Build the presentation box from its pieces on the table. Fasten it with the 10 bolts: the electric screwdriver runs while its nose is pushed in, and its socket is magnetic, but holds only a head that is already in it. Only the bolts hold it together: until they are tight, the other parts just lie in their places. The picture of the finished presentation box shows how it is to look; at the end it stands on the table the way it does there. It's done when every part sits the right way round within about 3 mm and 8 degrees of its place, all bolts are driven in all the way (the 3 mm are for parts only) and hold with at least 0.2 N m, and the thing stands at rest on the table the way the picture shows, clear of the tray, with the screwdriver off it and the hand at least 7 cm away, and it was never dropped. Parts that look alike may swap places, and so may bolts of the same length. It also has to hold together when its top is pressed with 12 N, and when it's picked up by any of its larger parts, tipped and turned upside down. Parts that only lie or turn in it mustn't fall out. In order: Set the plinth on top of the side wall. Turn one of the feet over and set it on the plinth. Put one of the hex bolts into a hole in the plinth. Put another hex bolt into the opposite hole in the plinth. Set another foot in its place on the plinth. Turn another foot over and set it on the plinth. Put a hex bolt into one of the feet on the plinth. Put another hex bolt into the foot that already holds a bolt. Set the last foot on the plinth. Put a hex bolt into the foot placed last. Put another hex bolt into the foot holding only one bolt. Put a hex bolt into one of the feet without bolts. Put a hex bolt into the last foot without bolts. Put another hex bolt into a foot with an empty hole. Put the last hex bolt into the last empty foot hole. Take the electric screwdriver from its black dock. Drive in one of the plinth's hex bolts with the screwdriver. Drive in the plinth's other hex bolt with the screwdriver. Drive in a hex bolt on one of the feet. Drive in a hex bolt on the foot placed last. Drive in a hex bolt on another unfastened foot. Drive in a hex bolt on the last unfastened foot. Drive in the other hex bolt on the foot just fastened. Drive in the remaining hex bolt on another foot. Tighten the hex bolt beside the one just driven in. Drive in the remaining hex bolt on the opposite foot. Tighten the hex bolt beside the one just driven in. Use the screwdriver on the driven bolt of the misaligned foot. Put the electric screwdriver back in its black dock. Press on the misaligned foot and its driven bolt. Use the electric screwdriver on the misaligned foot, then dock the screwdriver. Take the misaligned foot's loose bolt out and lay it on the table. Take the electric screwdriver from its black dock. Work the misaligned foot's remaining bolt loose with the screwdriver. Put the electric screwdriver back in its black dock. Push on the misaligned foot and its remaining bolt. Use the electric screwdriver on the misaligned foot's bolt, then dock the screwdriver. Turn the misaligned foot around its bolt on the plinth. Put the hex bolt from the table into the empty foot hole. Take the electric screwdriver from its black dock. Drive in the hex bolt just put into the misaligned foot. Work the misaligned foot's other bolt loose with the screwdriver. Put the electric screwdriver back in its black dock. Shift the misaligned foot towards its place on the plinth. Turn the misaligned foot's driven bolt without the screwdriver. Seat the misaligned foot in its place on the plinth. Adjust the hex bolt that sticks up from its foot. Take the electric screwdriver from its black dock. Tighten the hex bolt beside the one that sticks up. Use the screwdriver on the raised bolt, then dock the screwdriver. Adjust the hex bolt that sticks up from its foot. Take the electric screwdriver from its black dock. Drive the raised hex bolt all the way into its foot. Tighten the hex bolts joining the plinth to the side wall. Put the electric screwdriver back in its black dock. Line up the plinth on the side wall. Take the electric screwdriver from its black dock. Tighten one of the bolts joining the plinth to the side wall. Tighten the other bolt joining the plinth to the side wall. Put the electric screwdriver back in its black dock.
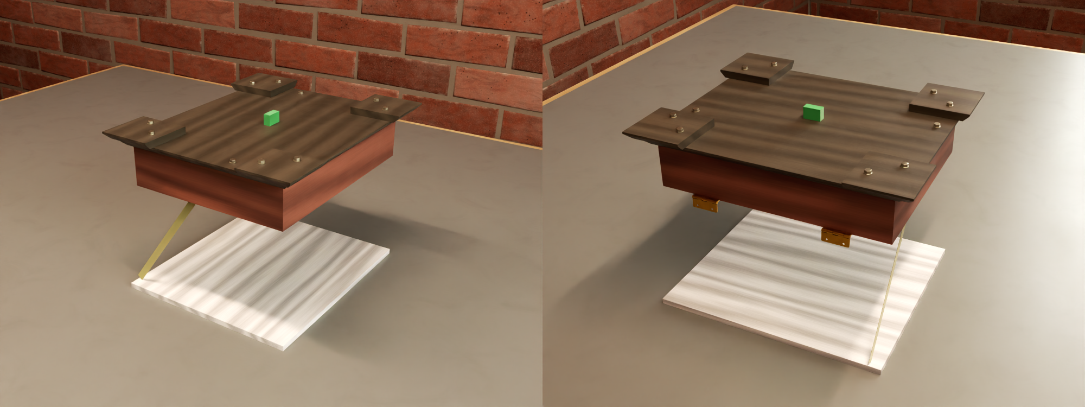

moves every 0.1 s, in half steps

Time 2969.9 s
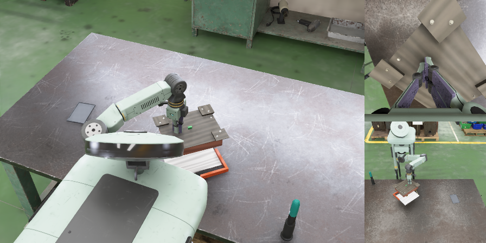C544 R489808563500600500542500591000e418763511

hold
hold
hold
hold
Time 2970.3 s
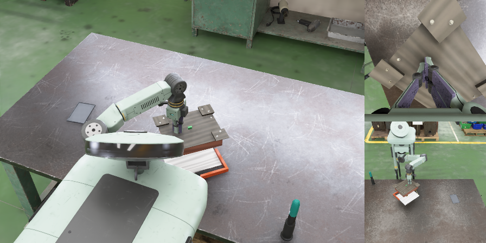C544 R489808563500600500542500591000e418763511

hold
hold
hold
hold
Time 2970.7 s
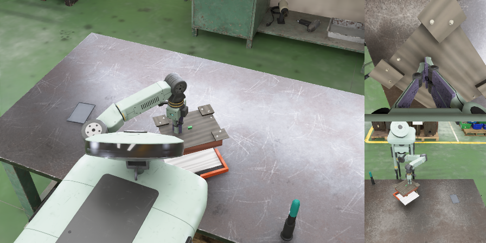C544 R489808563500600500542500591000e418763511

hold
hold
hold
hold
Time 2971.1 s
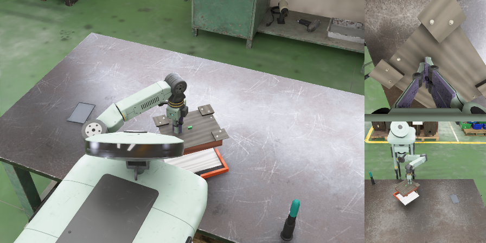C544 R489808563500600500543500591000e418763511

hold
hold
hold
hold
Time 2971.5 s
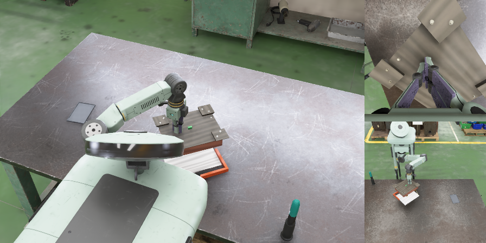C544 R489808563500600500542500591000e418763511

hold
hold
hold
hold
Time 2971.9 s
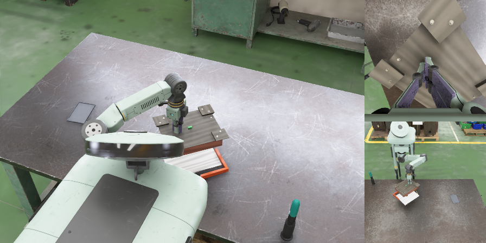C544 R489808563500600500543500591000e418763511

hold
hold
hold
hold
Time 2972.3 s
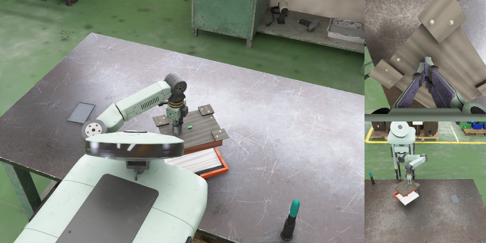C544 R489808563500600500542500591000e418763511

hold
hold
hold
hold
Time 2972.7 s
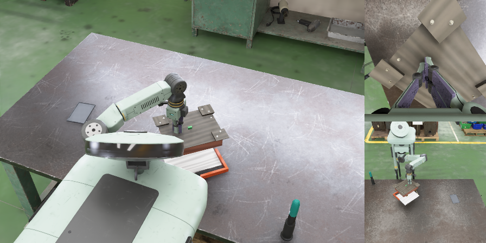C544 R489808563500600500542500591000e418763511

hold
hold
hold
hold
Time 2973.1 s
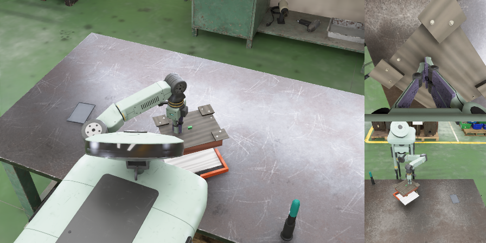C544 R489808563500600500542500591000e418763511

hold
hold
hold
hold
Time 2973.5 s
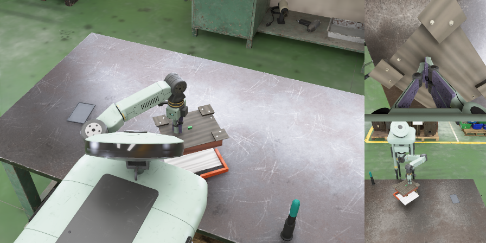C544 R489808563500600500542500591000e418763511

hold
hold
hold
hold
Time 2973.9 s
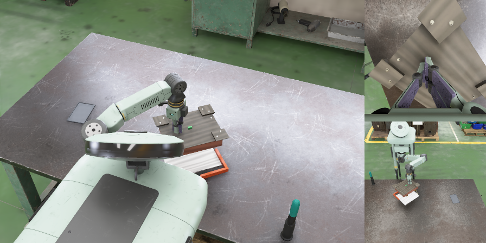C544 R489808563500600500542500591000e418763511

R500516500
hold
R500518500
hold
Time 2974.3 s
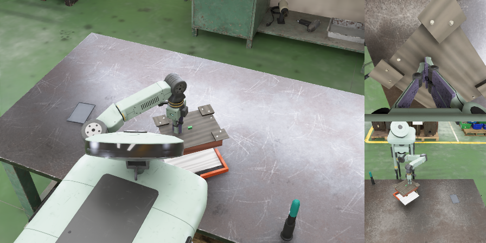C544 R489808563500600500542500591000e417763511

hold
hold
hold
hold
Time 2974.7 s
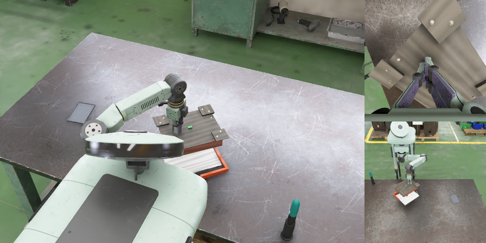C544 R489808563500600500542500591000e417763511

hold
hold
hold
hold
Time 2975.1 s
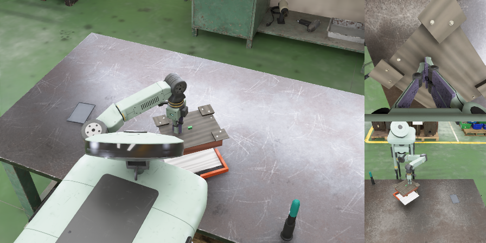C544 R489808563500600500542500591000e417763511

hold
hold
hold
hold
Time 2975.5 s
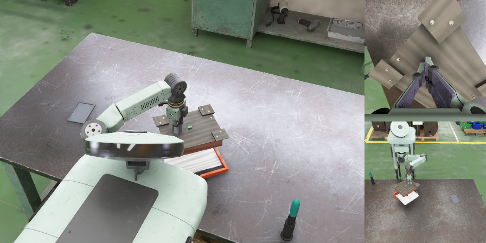C544 R489808563500600500542500591000e417763511

hold
hold
hold
hold
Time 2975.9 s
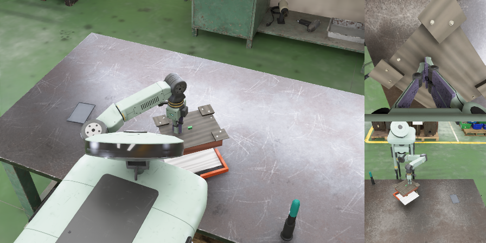C544 R489808563500600500542500591000e417763511

hold
hold
hold
hold
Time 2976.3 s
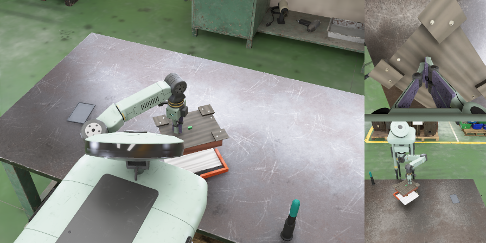C544 R489808563500600500542500591000e417763511

hold
hold
hold
hold
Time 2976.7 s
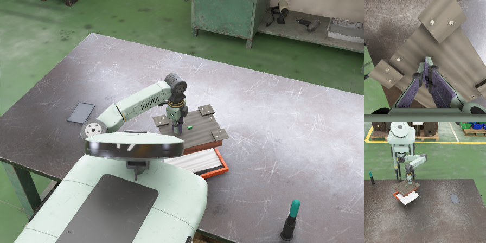C544 R489808563500600500542500591000e417763511

hold
hold
hold
hold
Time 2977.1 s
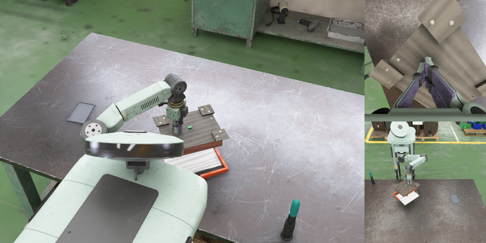C544 R489808563500600500542500591000e417763511

hold
hold
hold
hold
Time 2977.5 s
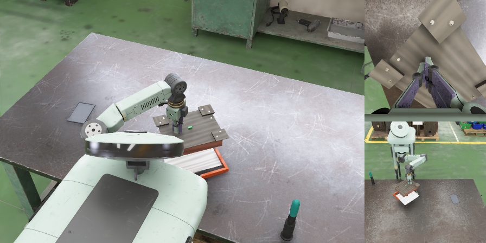C544 R489808563500600500542500591000e417763511

hold
hold
hold
hold
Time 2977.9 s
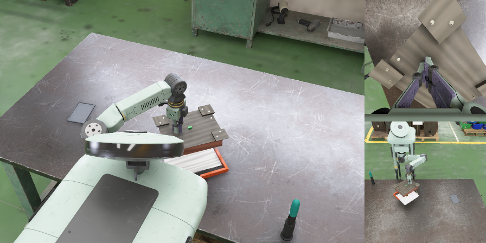C544 R489808563500600500542500591000e417763511

hold
hold
hold
hold
